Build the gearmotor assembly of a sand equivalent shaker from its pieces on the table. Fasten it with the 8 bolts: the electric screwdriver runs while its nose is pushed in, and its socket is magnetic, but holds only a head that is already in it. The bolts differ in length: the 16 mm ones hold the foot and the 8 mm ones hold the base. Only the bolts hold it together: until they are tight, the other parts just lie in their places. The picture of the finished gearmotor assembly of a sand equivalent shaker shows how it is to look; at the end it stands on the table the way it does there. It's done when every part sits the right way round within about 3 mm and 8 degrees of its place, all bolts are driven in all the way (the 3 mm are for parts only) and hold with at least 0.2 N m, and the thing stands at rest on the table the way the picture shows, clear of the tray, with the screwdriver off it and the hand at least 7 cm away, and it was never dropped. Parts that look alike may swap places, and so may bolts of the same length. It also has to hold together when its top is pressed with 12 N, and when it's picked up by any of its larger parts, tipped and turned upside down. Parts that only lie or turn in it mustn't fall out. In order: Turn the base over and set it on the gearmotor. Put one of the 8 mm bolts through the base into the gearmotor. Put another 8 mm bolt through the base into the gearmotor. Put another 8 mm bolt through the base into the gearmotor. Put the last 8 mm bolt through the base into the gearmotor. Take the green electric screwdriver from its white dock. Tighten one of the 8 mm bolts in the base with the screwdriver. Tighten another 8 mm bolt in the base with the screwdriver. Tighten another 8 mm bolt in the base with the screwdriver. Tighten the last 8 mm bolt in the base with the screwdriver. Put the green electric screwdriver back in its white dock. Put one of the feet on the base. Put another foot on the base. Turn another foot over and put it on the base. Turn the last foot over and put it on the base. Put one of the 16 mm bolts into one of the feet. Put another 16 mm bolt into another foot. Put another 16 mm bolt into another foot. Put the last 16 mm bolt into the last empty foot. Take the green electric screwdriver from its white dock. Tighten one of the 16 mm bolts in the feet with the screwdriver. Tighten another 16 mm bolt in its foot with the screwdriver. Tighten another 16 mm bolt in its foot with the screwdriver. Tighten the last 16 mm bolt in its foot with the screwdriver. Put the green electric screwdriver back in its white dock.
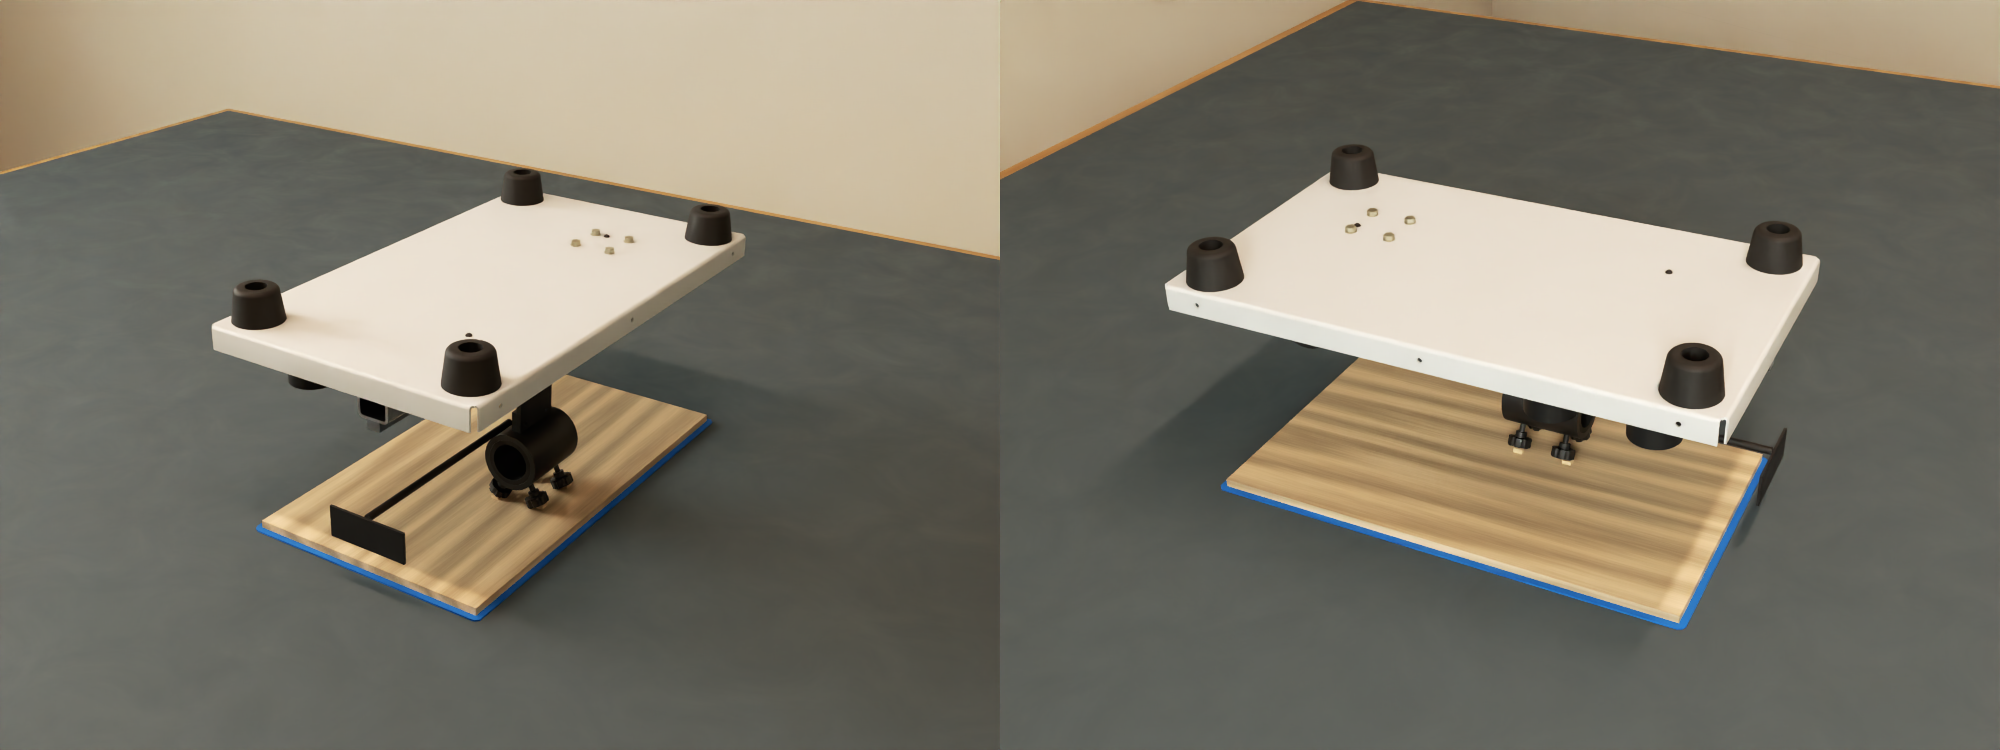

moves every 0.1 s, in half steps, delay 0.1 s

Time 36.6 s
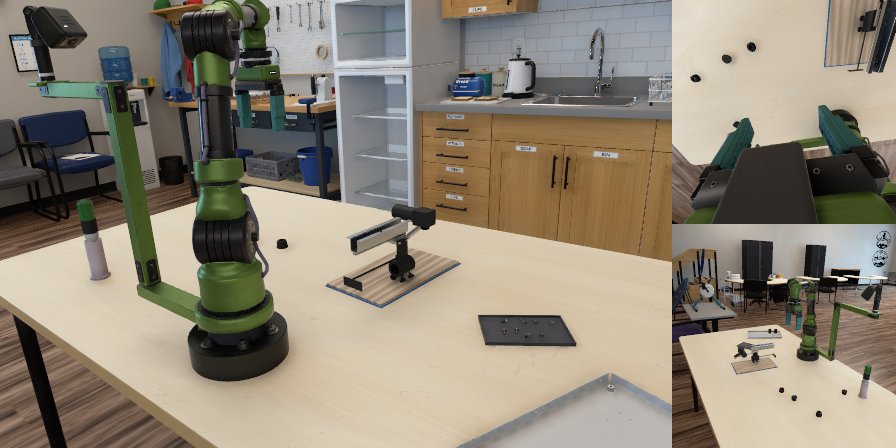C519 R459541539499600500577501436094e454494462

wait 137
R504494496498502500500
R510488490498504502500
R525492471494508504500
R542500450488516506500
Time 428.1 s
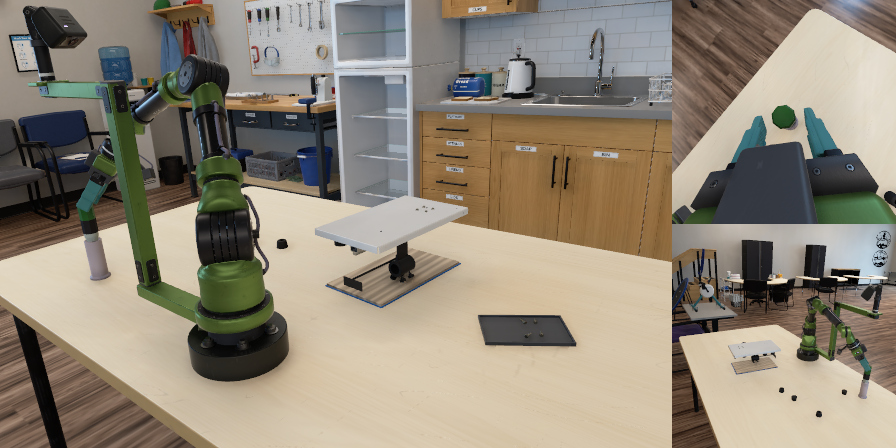C519 R354576543442581492485500599056e442509496

R593496519503496486496
R603512522503494484500
R605520522503494484491
R605524524503492482500
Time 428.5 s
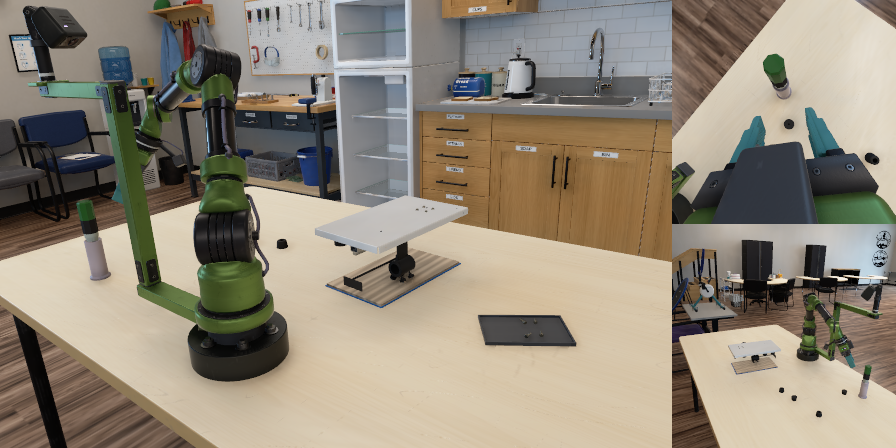C519 R378578548452588492481499598050e449506493

R603526528505492482500
R601530530505492482500
R599532532505492480496
R599536536505490480500
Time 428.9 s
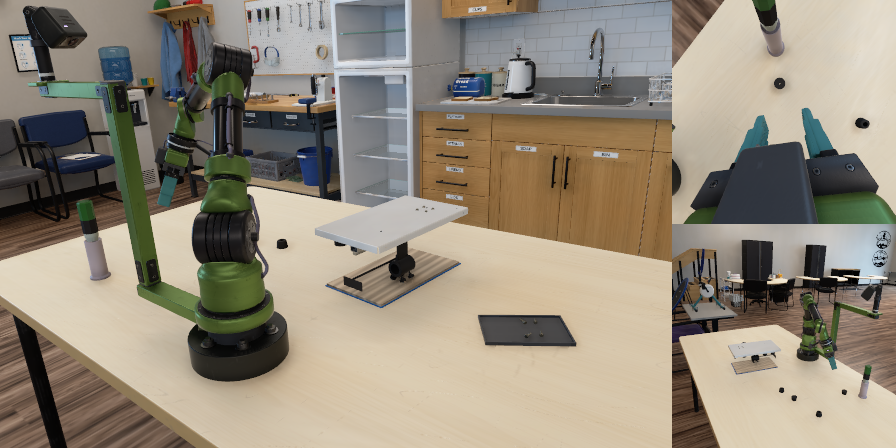C519 R398584554464593493475498597046e454506493

R597538538505490480500
R596538540507490478500
R592538543507490478496
R594538541505492480500
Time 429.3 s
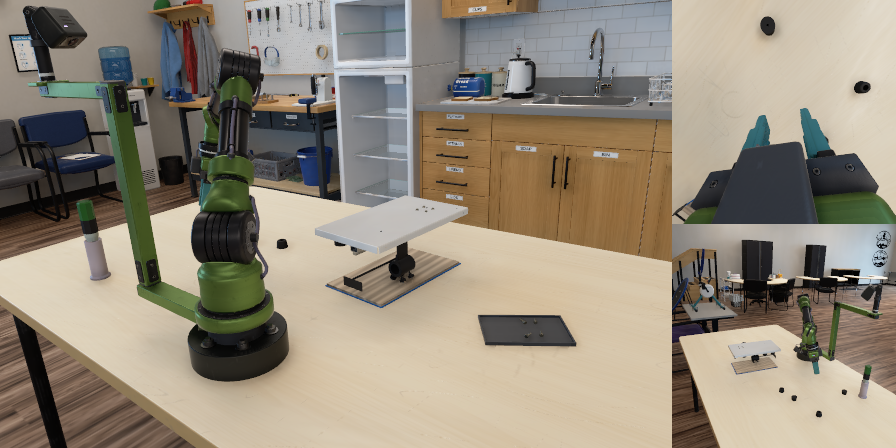C519 R419593563480598495467498594042e457510497

R595538538505494482500
R595538536505496484500
R597536536503500484500
R593542535503502486500
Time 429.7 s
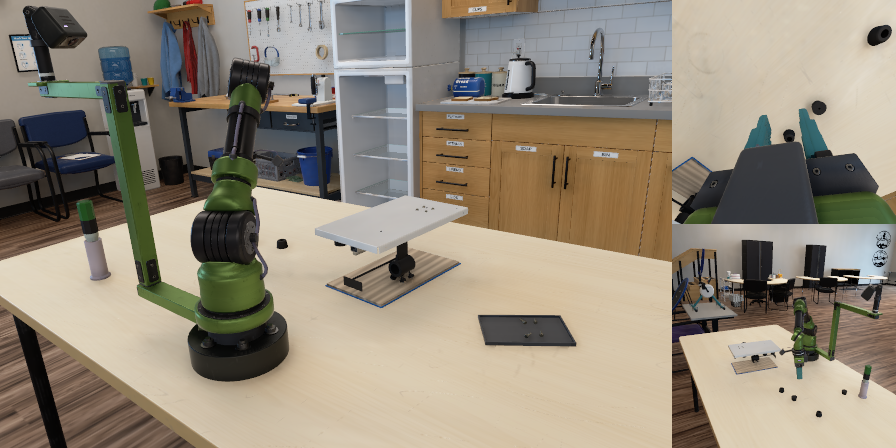C519 R440601571492600498464499593042e461514502

R587550529504502488500
R573556521502502492500
R549558514502500494500
R526550509502500496500
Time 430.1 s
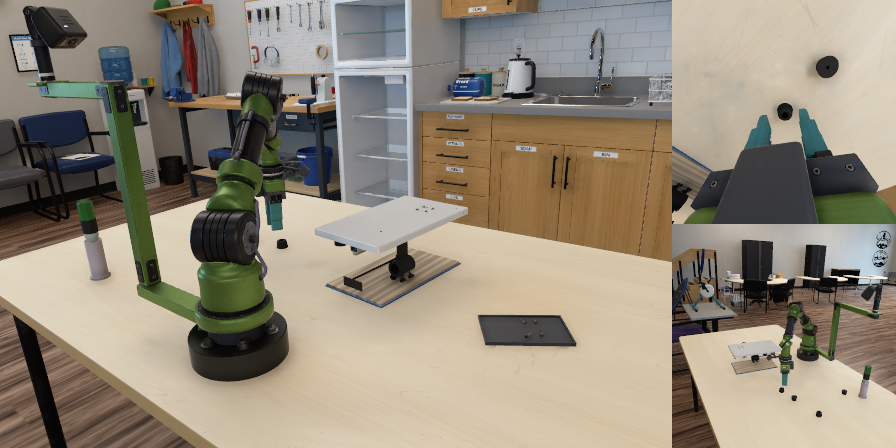C519 R456613576499600499465500594042e466521508

R508534504
R502518500
hold
hold
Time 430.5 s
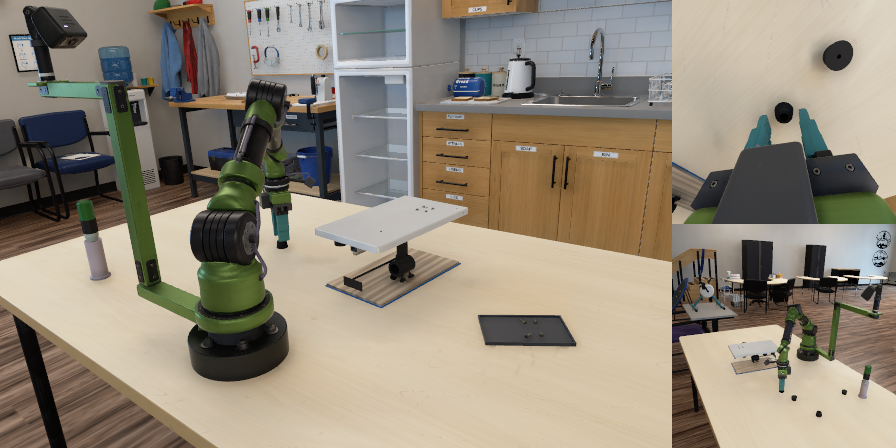C519 R457618577500600500465500594042e466523509

R498500500
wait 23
R500504500e492500502
R500512500
R500518500
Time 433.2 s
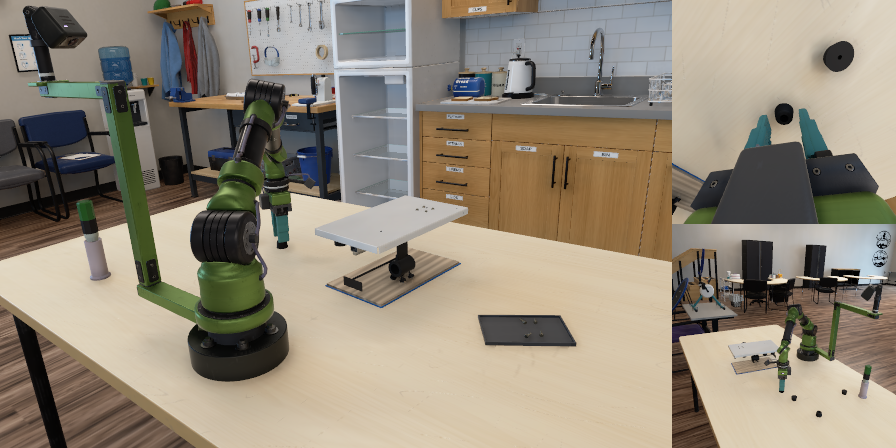C519 R457619577500600500465500594042e465523510

R500522500
R500520500
R500514500
R500510500
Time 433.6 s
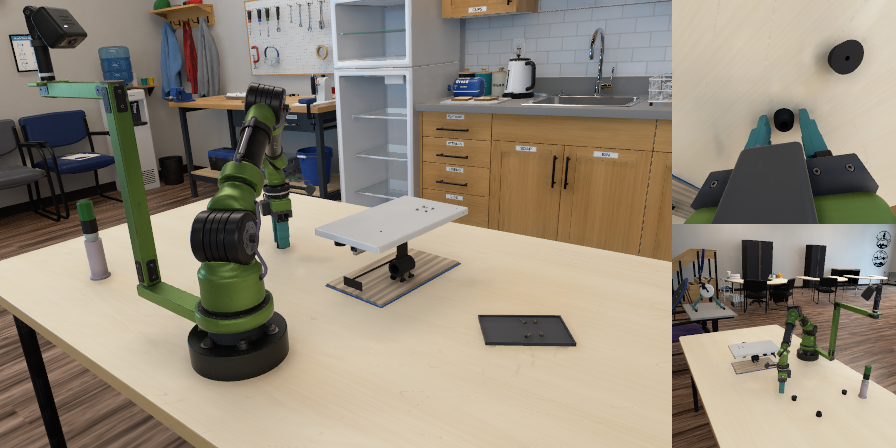C519 R457623577500600500465500594042e465525511

hold
R500500500
R500498500500500500496
hold
hold
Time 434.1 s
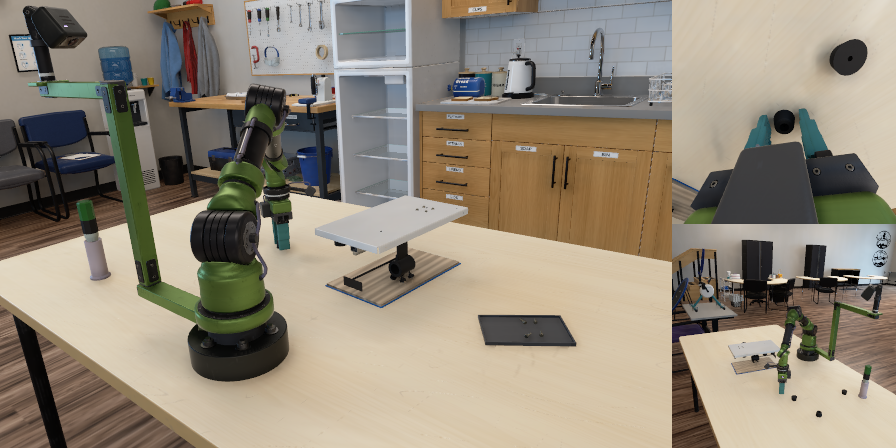C519 R457624577500600500465500594042e465525511

hold
R500500500500500500496
hold
R500500500500500500496
